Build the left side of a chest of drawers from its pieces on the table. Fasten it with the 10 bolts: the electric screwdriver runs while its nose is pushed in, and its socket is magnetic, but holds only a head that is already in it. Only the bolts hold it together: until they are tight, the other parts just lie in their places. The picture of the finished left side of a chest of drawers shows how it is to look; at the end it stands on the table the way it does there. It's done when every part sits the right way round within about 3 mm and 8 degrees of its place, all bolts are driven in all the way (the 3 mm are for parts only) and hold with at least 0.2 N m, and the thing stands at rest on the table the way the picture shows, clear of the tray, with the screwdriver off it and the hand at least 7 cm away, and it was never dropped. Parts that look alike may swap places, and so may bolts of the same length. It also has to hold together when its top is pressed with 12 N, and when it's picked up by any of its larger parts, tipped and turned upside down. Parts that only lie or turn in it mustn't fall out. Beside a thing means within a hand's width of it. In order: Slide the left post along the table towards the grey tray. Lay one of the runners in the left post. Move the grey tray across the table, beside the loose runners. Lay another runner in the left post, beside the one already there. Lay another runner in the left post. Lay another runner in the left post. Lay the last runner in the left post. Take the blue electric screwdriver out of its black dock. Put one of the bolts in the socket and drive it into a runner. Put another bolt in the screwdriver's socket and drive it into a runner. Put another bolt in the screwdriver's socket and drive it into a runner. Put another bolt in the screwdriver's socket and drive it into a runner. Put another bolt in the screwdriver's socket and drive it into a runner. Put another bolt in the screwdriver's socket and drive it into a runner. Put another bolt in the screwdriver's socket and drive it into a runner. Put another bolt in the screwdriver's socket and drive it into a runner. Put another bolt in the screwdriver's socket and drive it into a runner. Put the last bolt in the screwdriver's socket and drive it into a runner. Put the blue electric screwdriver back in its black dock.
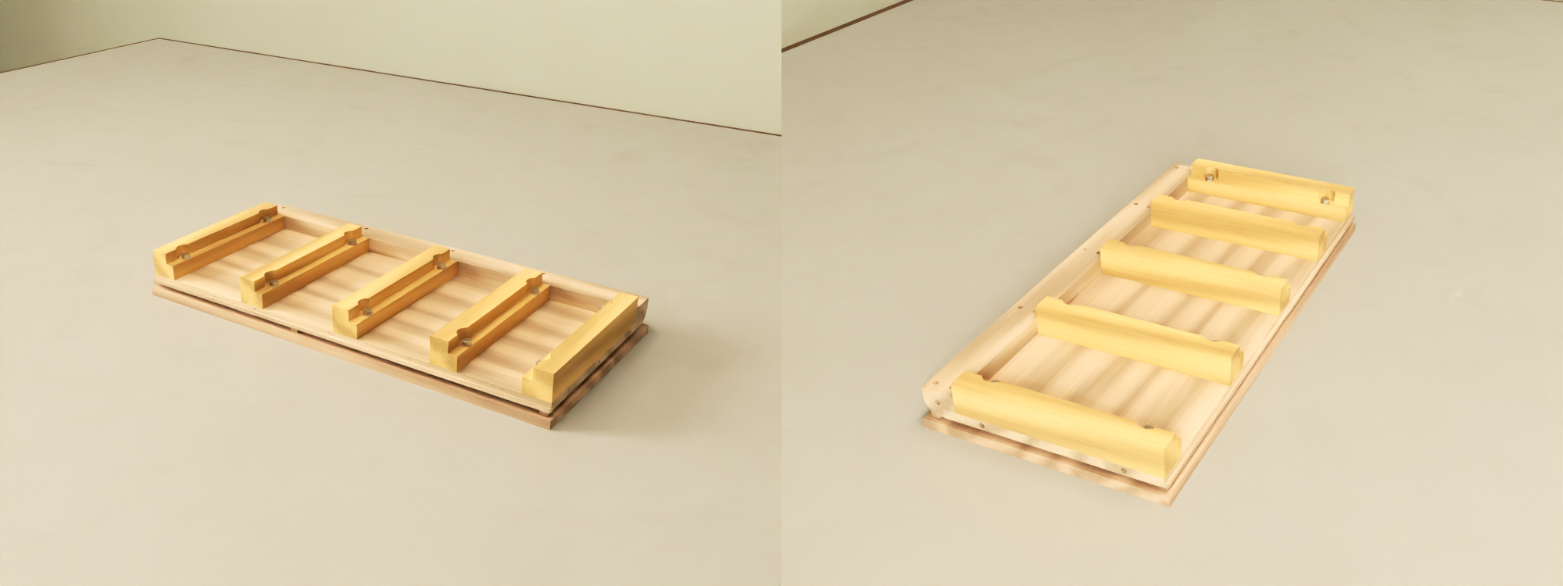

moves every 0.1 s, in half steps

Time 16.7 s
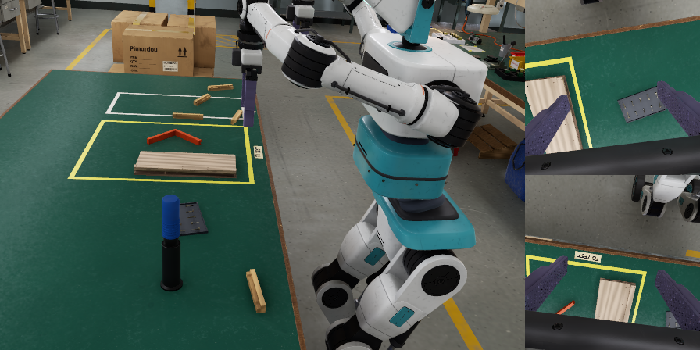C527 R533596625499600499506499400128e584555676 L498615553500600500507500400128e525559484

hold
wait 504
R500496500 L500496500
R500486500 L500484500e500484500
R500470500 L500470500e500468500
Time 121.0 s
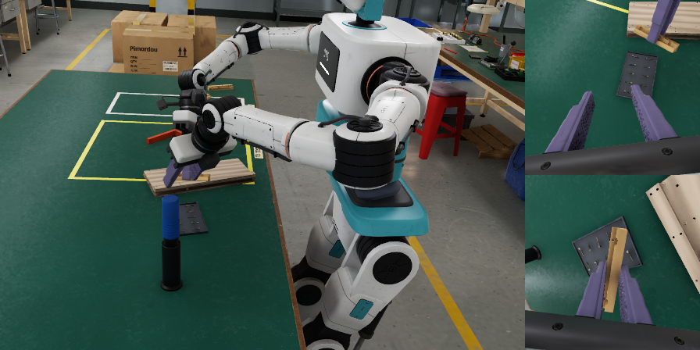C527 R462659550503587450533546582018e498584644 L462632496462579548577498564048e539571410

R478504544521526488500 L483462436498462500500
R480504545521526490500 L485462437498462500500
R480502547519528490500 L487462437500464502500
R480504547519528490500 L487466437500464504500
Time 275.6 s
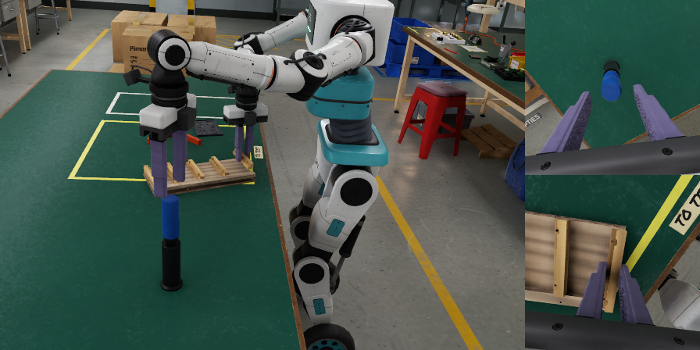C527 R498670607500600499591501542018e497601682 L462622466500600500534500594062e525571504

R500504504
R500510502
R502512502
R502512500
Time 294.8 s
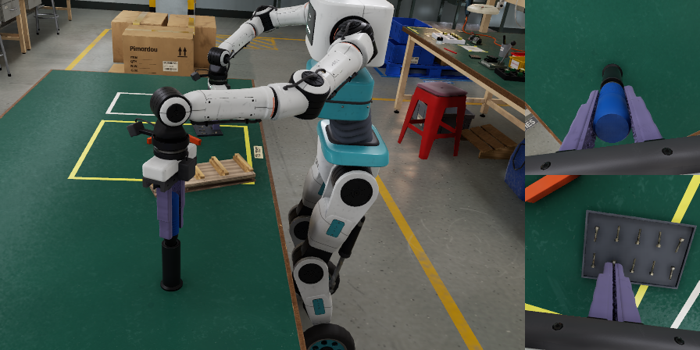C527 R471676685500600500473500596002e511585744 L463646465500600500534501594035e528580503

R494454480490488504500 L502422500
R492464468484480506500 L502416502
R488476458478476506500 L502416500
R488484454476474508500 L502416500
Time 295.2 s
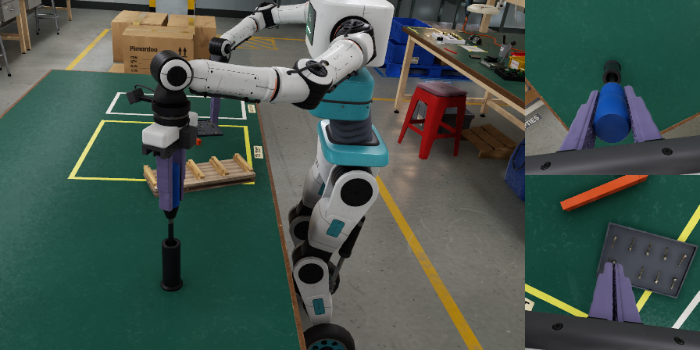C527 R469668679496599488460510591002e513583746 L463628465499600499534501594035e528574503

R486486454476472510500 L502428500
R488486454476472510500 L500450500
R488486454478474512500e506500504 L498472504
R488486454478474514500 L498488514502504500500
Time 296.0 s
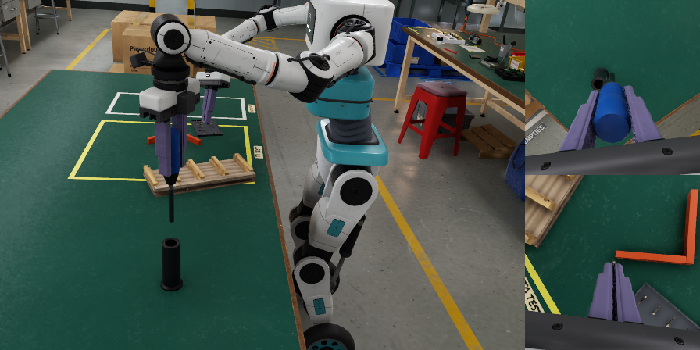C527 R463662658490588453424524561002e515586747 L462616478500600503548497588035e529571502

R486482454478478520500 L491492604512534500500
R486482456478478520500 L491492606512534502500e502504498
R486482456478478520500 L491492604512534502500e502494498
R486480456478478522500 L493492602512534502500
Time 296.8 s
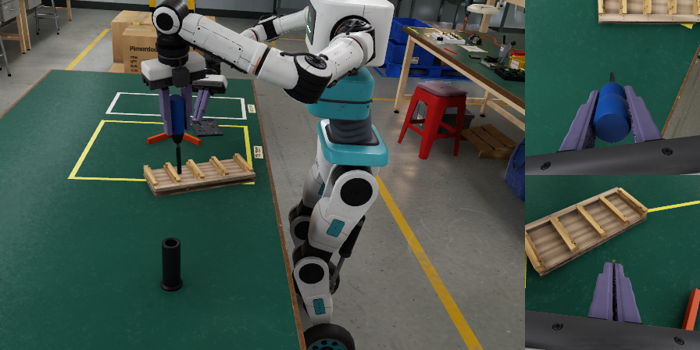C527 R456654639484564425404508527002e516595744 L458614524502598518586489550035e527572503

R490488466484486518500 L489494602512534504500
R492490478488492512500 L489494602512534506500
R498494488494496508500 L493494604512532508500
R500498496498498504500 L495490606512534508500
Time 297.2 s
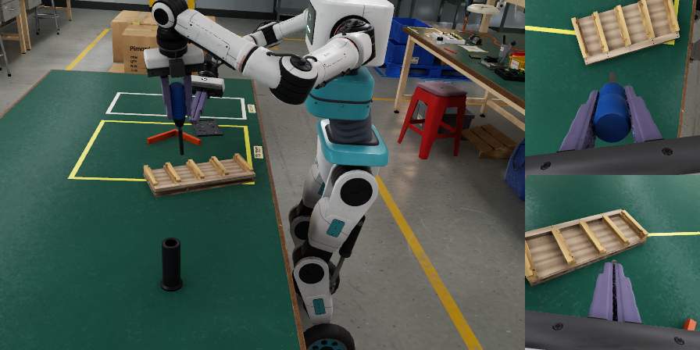C527 R455652633484556418402500519002e516600741 L456613547503597526596490526035e520574507

L495488604512534508500
L493490604512532508500
L493492602512532508500
L493492602512532510500
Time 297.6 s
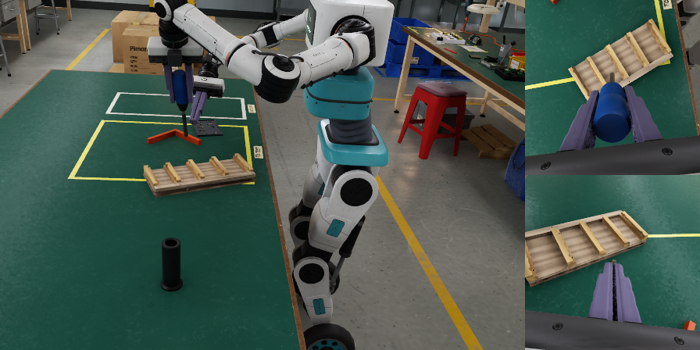C527 R455652633484555418402500519002e516600741 L454612570505594533600495500035e512577515

L491494602512532512500
L495496602512532512500
L497496604512532512500
L493494604512532512500
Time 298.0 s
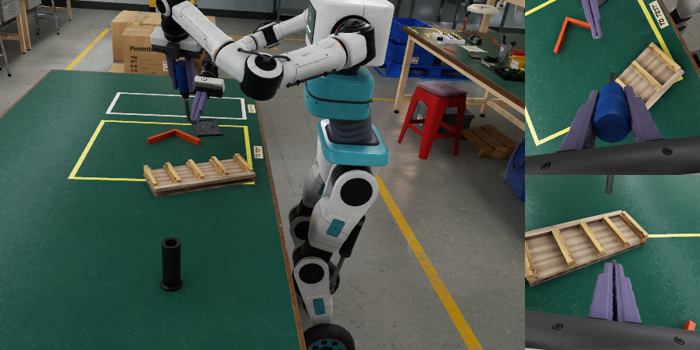C527 R455652633484555418402500519002e516600741 L453611593506592540597505475035e504579524

L491498598512528510500
L492508584510522508500
L496516560506514506500
L498514532504506504500
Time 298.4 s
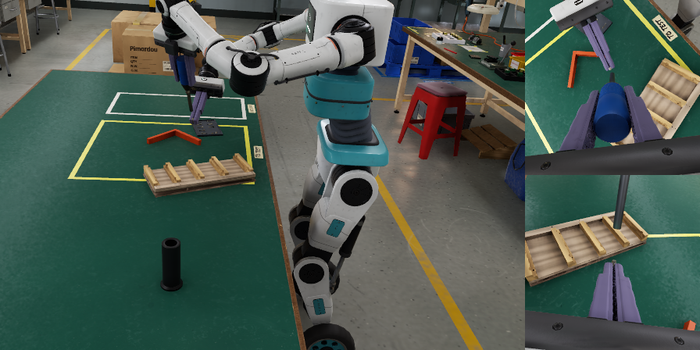C527 R455652633484555418402500519002e516600741 L452613612508589544590513459035e497581535

L500510510
hold
hold
hold
hold
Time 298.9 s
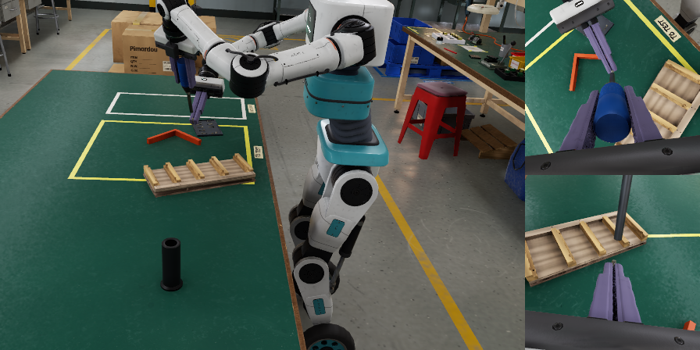C527 R455652633484555418402500519002e516600741 L452614613507589545590514459035e498582535

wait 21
L500500502
L500504502
L500510504
L500516508
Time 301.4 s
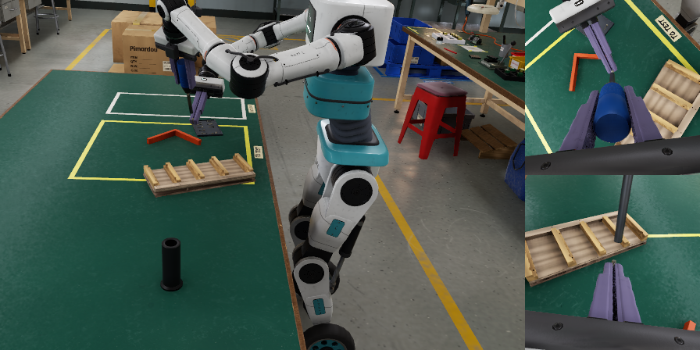C527 R455652633484555418402500519002e516600741 L451616614507589545590514459035e498582535

L502518512
L502518510
L502514508
R500498500 L502510506
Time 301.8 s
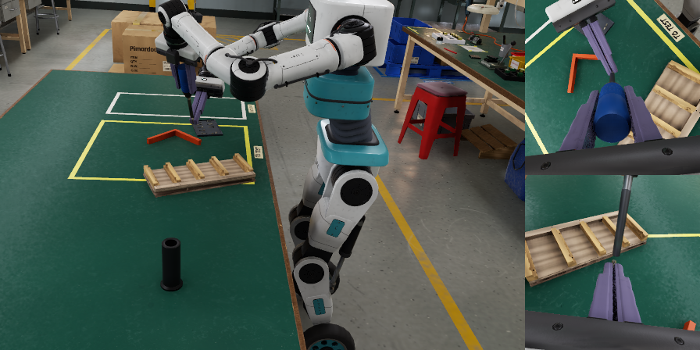C527 R455652633484555418402500519002e516600741 L452620616507589545590514459035e498584536

L500506506
L500504504
L500502502
L502502500
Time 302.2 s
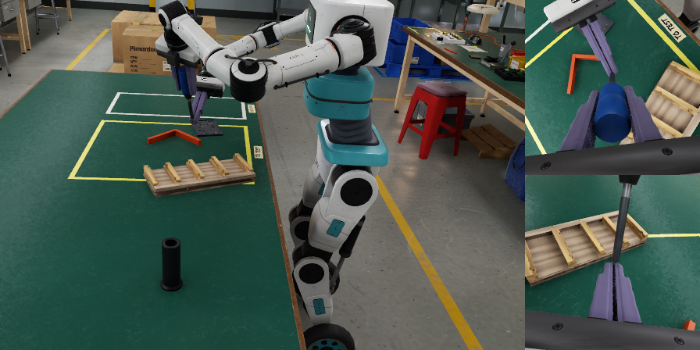C527 R455652633484555418402500519002e516600741 L452621617507589545590514459035e498585536

L502502500500494496500
L502502500498482490500
L502502500498470484500
L502500502496464482500
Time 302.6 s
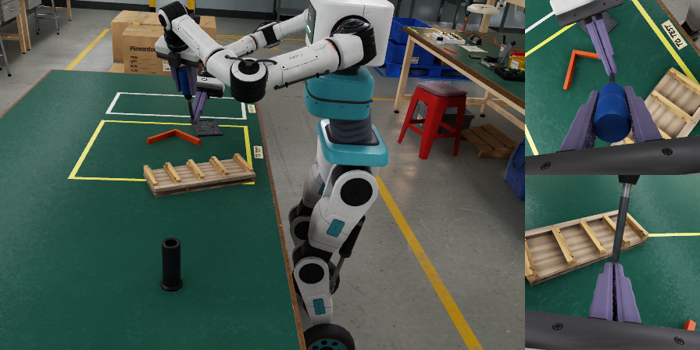C527 R455652633484556418402500519002e516600741 L452621617507589545595507471035e498585536

L502502502496458478500
L502502502496450474500
L502504502496444472500
L504502502496440470500
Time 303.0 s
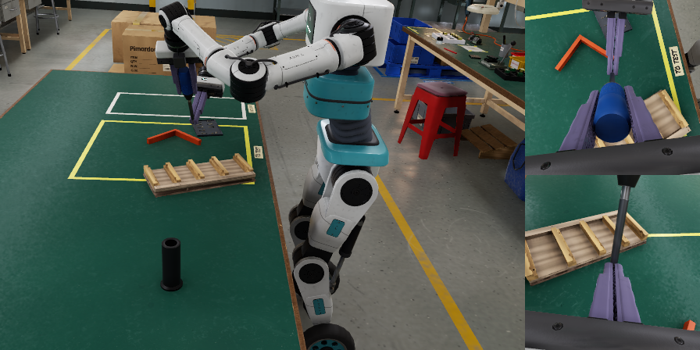C527 R455652633484556418402500519001e516600741 L452622617508589545599488508035e498585536

L504502504494438468500
L502500502494436468500
L502500502496436468500
L502500500496438470500
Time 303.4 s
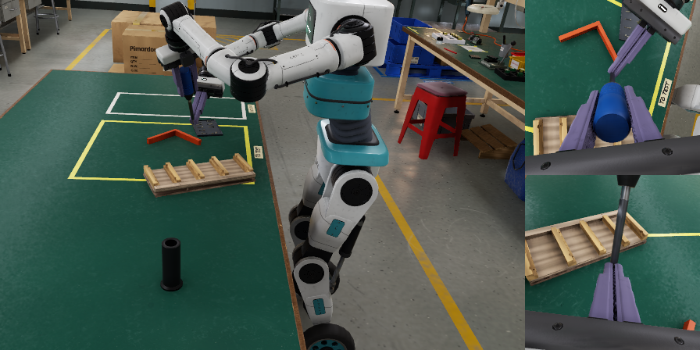C527 R455652633484556418402500519002e516600741 L453622617508589545578467553035e498585536

L500500502498464482500
L500502500500512504500
L500502500504544522500
L500502500504554528500
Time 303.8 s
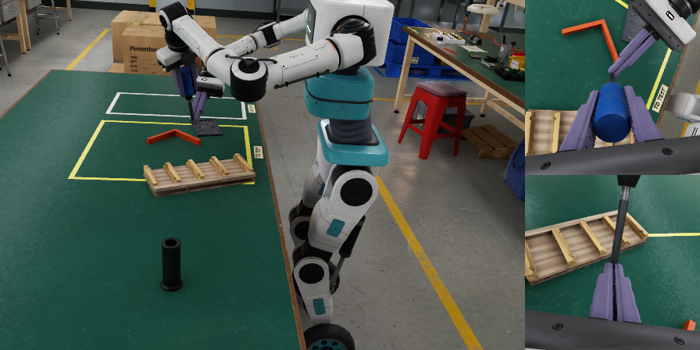C527 R455652633484556418402500519002e516600741 L453622617508589545578467553035e498585536

L500500500504544522500
L500500502502522510500
L500502502
hold
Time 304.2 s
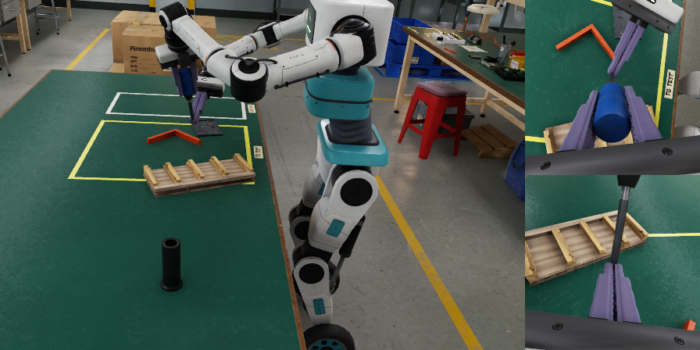C527 R455652633484556418402500519001e516600741 L452622617508589545590474535035e498585536

L500500500500500500500
hold
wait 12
L500498500500496498500
L500494500500490496500
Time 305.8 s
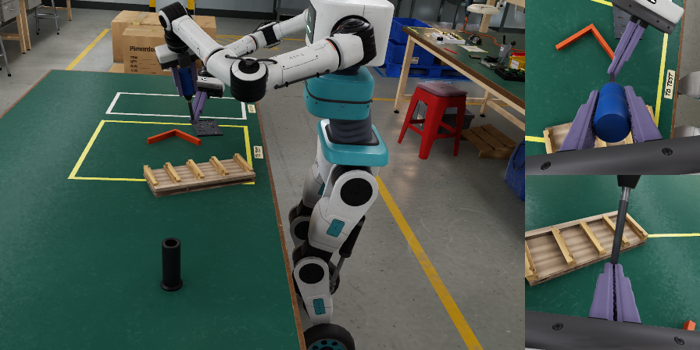C527 R455652633484556418402500519001e516600741 L452622617508589545590474536035e498585536

L500492498498486494500
L500492498498484492500
L500494498500488494500
L500496498500494498500
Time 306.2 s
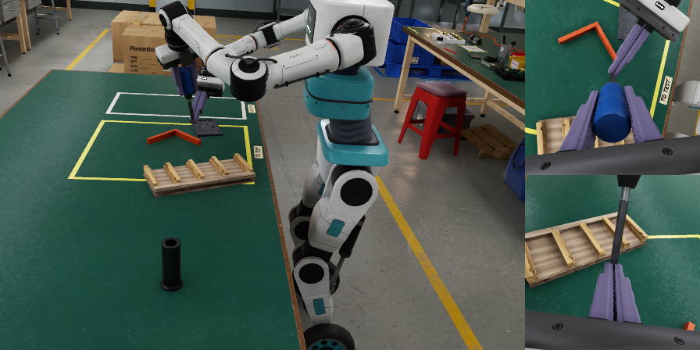C527 R455651633484555418402500519001e516600741 L452621617508589545584470545035e498584536

L500498500500504502500
L500500500502514506500
L500500500502524512500
L500500500502534518500
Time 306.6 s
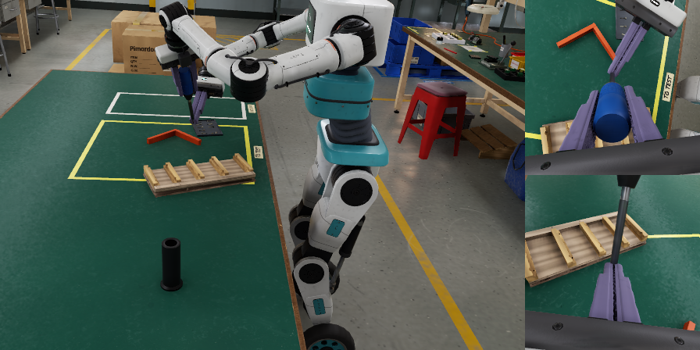C527 R455652633484555418402500519001e516600741 L452622617508589545589474536035e498585536

L500500500504544522500
L498500500504554526500
L498502500504560530500
L500502500506562532500
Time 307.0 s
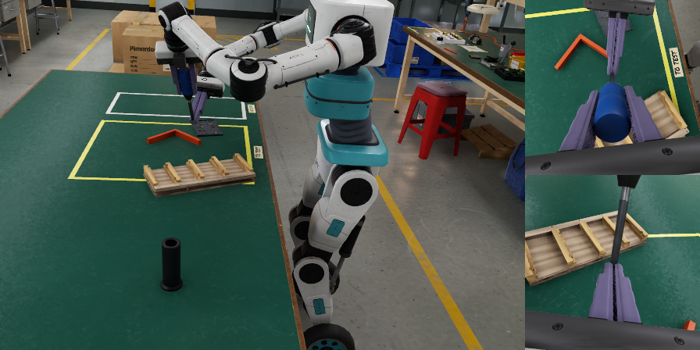C527 R455652633484555418402500519001e516600741 L452622617508589545600492498035e498585536

L500500500506564534500
L500500502506566534500
L498500502504566532500
L498500502504562530500
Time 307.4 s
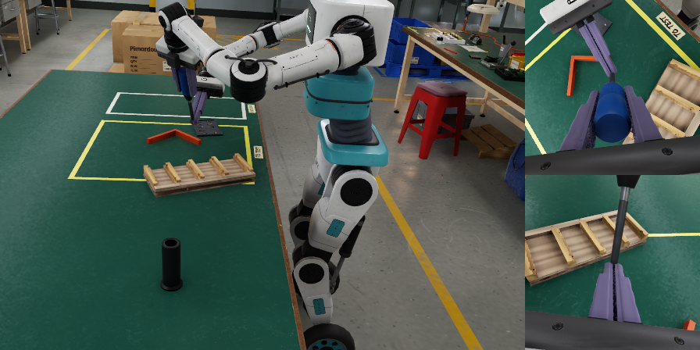C527 R455652633484556418402500519002e516600741 L452622617508589545585517450035e497585537

L500500502504534518500
L502500500500488494500
L502500500496456478500
L502500502496444472500
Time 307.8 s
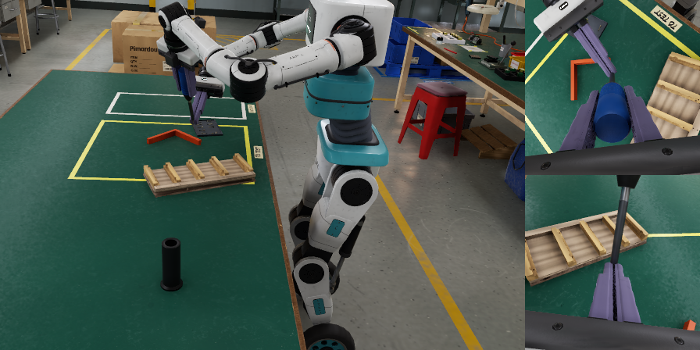C527 R455652633484556418402500519002e516600741 L452622617508589545586517451035e498585536

L502500502496456478500
L502500500498480490500
hold
hold
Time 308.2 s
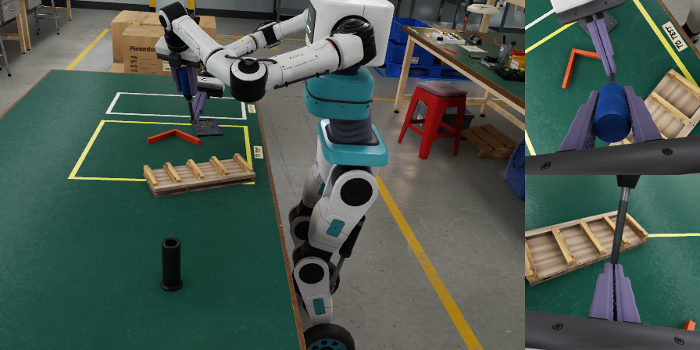C527 R455652633484556418402500519001e516600741 L452622617508589545595507470035e498585536

hold
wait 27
R500500498498500500514
R500500498498500500507
R500498500 L500500502
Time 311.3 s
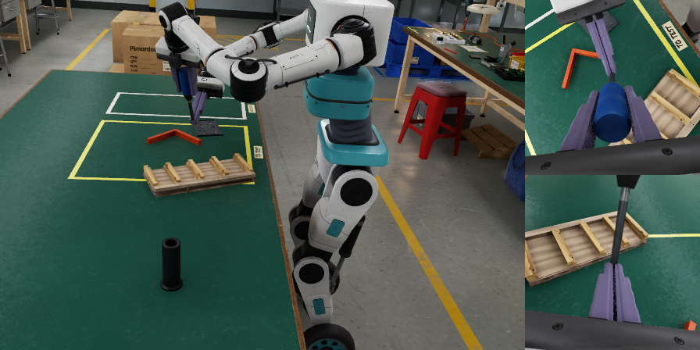C527 R455652633484555418402500519001e516601741 L452622617508589545595507469035e498585536

R500498500500500500500
R502498500 L498498500
R504494506 L500490496
R504490516502498502500 L504482490500498500500
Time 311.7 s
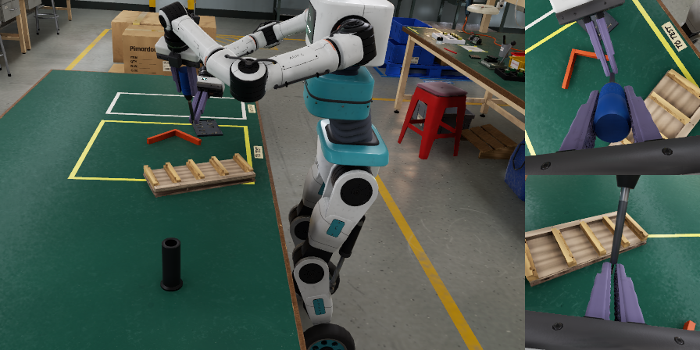C527 R455651634484555418402500519006e517600741 L452622617508589545595507469035e498585536

R506492532508492508500 L524482482494492498500
R506496540512486514500 L548488472486486498500
R506502538516482518500 L568500468480482496500
R506508534520478520500 L580512468476478494500
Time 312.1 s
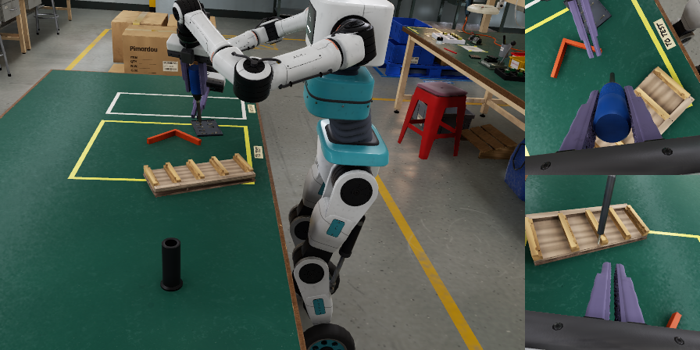C527 R456650641486561422401489509006e518597745 L462620611505593536598503478035e501583530

R504512532522478522500 L586520468476476494500
R504512532520478522500 L586520468476476496500
R506512532520478520500 L586518468476476496500
R504512532520476520500 L586516470476474498500e508488486
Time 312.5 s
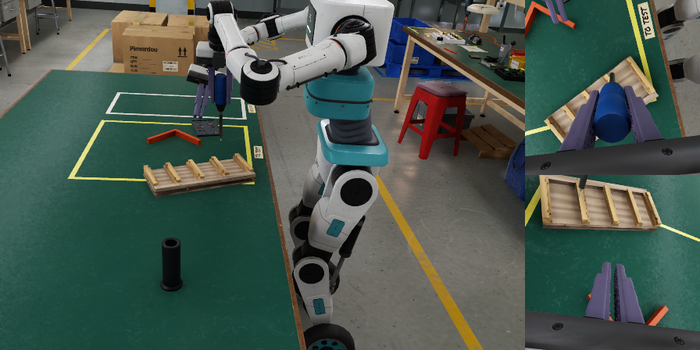C527 R457652648488570430404473489006e518593747 L481625604502598519600499497035e504582524

R502512532520474520500 L588516470476474498500e504472486
R502510532520476518500 L584518470478476498500e500464490
R504510530520476516500 L566526476482482498500e500472494
R506512532520474516500 L546532482488486498500
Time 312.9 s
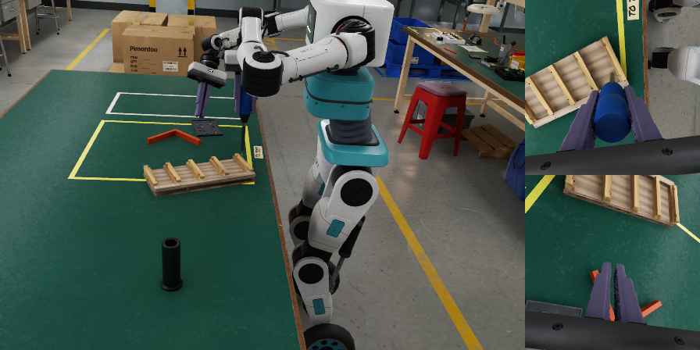C527 R458655655490579439413463467006e518591747 L498630597499600503599500514035e505576522

R502512532520472516500 L522526492
R502514532520472516500 L506516496498498500500
R502510530520472514500 L500506500
R504510530520472514500
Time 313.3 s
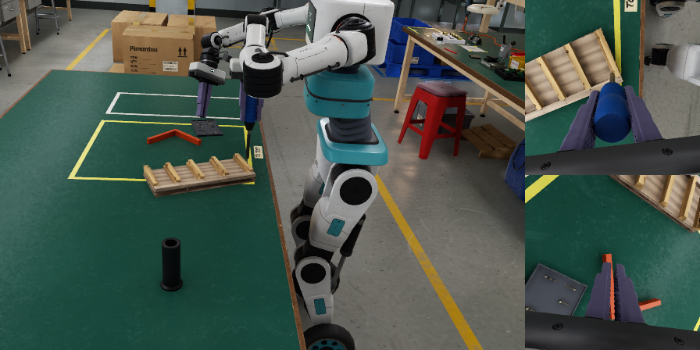C527 R458657661492586450428460443006e517588747 L501634596500600500598500518035e505578522

R504508530518470512500
R504508532518470512500
R502508532518470510500
R504510534518470510500
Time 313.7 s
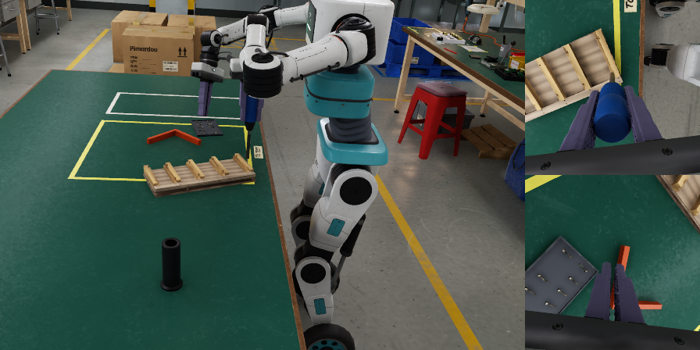C527 R459659668494592461447464424006e516586747 L501634596500600500598500518035e505578522

R504510532518470508500
R504508532520470508500
R502508530518468508500
R502510530518468506500
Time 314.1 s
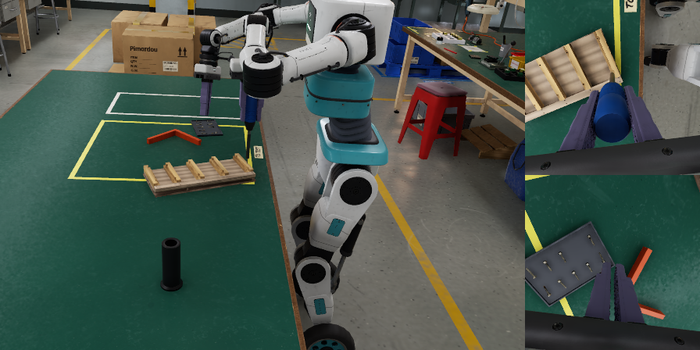C527 R460661675496596472469473409006e515584747 L501634596500600500598500518035e505578522

R504510532518468504500
R504510532518468504500
R506510534516468502500
R504508534516466502500
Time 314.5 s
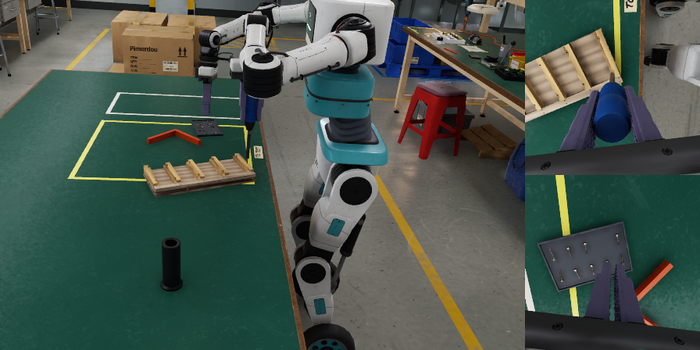C527 R461663682498599485494485401006e513583746 L501634596500600500598500518035e505578522

R504508532518466502500
R504514530518468500500
R502522526514474500500
R500526520510480502500
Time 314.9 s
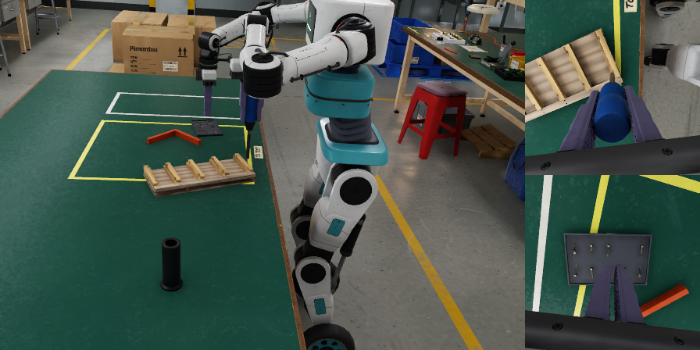C527 R462667688500600497518497402006e512583744 L501634596500600500598500518035e505578522

R502524510
R502518504502498500500
R500510500
hold
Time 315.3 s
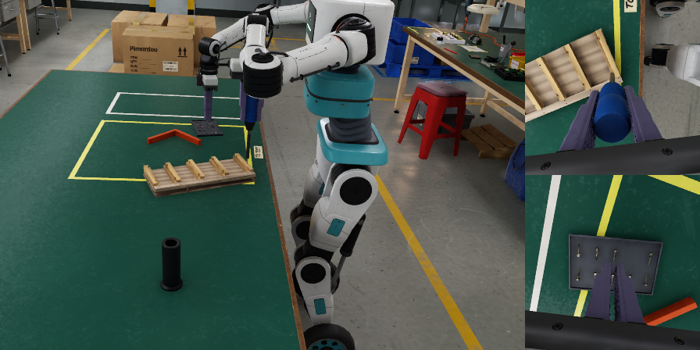C527 R462671690500600499522499403006e511584744 L501634596500600500598500518035e505578522

hold
hold
hold
hold
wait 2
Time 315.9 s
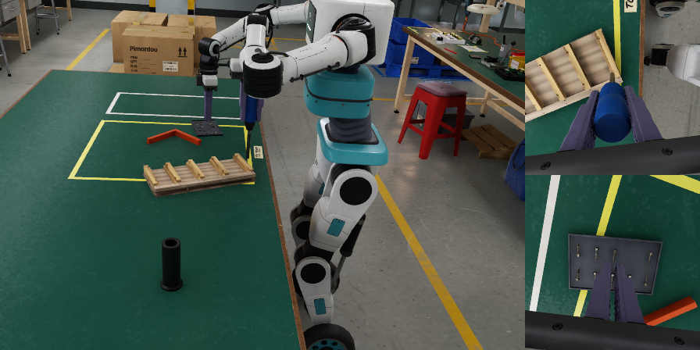C527 R462671690500600499522499402006e511584744 L501634596500600500598500518035e505578522

hold
hold
hold
hold
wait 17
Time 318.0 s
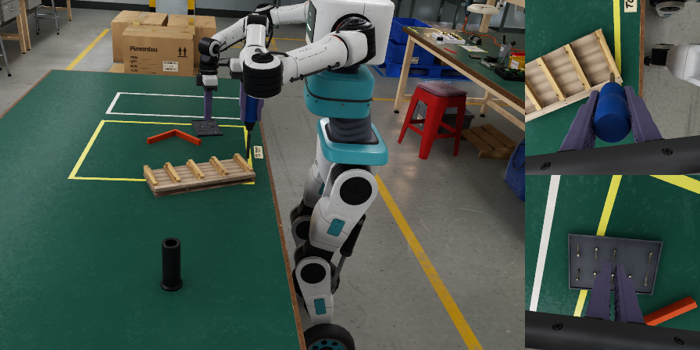C527 R462671690500600499522499402006e511584744 L501634596500600500598500518035e505578522

hold
hold
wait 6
L500500498
L498504496
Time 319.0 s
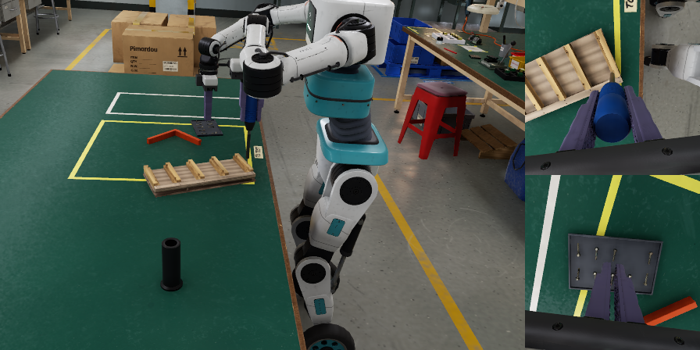C527 R462671690500600499522499402006e511584744 L501634596500600500598500518035e506578522

L500510496
L500514498
L502514500
L502512500
